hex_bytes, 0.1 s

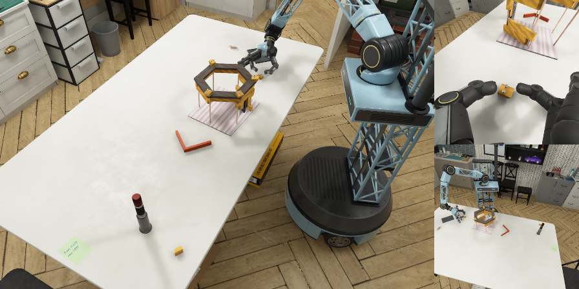R 244 1113 1582, -28 52 -80, -95 -8 29, 35, tips 0 -30 158, 30 124 157, 0 28 160, -30 124 158. Base. Camera 1154, 0 73 68, 100 0 0

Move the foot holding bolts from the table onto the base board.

7F78028068F071A740C41800800800800800800800800800800800800800800800
